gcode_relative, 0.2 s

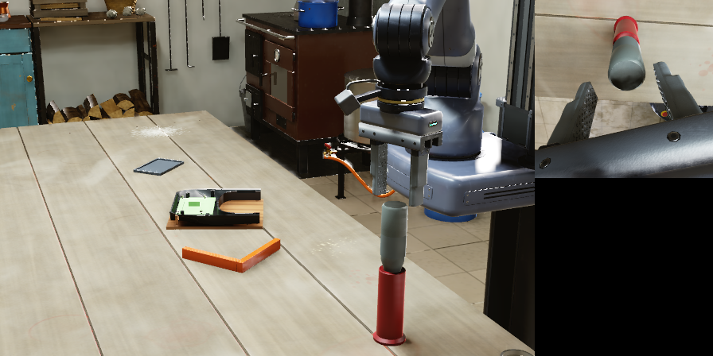R 432 452 231, -1 1 -100, 34 -94 -1, 56. Base. Camera 999 1424 604, -34 -89 -30, -93 36 -1

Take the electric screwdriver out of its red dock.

G91 G1 X2.6 Y-1.8 Z-20.6
